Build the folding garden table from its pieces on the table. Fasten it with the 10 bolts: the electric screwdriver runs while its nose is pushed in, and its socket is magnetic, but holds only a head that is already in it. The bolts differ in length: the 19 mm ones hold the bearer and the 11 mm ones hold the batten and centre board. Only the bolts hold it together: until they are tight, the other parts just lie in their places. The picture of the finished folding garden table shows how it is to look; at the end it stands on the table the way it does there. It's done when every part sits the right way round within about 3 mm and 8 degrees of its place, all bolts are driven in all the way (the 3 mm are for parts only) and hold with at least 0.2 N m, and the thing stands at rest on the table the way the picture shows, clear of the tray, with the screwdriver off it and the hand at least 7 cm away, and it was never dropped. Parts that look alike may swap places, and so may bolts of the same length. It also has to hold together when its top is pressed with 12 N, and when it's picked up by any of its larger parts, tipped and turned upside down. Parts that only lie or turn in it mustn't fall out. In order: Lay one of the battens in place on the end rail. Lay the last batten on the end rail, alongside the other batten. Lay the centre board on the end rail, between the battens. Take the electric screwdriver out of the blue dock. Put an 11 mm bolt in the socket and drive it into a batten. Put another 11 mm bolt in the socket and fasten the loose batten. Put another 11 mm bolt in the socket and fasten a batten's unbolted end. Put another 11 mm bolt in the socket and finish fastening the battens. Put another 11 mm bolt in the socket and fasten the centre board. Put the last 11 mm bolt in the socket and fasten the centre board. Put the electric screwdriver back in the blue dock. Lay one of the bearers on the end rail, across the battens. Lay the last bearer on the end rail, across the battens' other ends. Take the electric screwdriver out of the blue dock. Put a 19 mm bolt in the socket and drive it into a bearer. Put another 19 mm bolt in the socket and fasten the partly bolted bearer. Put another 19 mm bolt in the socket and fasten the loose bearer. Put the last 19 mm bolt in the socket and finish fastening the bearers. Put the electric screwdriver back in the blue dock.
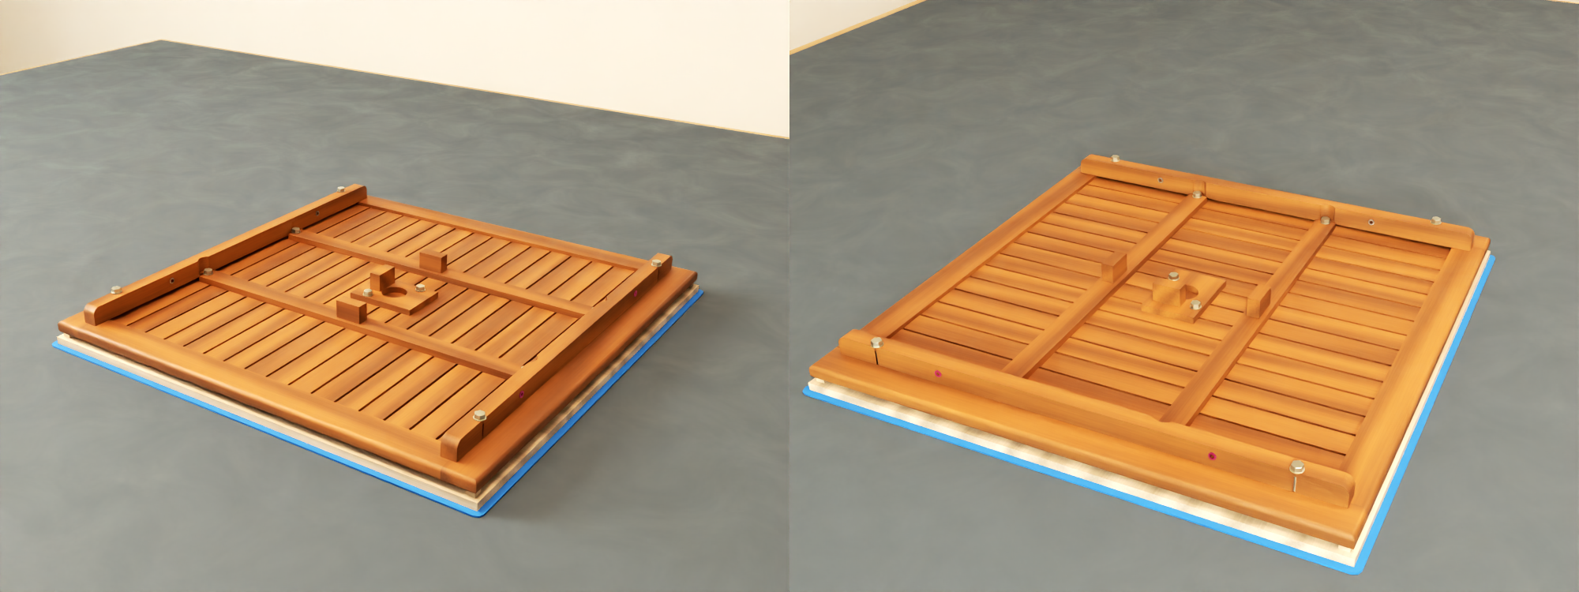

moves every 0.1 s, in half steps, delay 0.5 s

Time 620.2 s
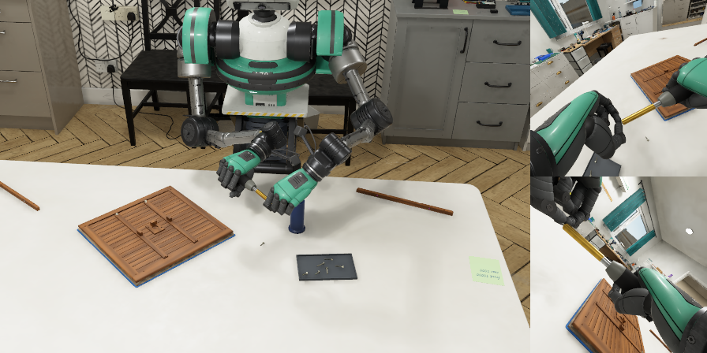C532 R473724584453584471454449428000t536565602i520537569m506535570r491530567l479528566e447721672 L505718560470593521574509566000t517462605i519449608m506456564r490457557l478459551e576693637

hold
hold
Rl499513481
hold
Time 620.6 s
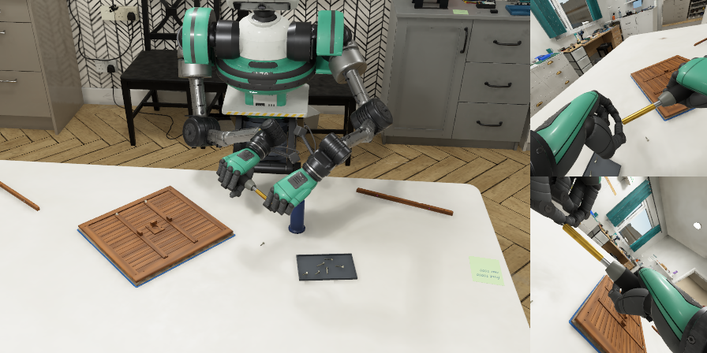C532 R473724584456586474452453426000t536565602i520537569m506535570r491530567l479528566e448721672 L505718560470593521574509566000t518462605i519449608m506456564r490457557l478459551e576693637

Rr499510484
Rm500508486
hold
hold
hold
Ri500507487
hold
hold
Rr499510483
hold
hold
Rm501508487
hold
hold
Ri500506486
hold
hold
Rm500508486
hold
hold
Rt499505497
Rm499508487
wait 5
Li501504498
hold
Rm500508486
Rl498512482
hold
hold
hold
Rt498505498
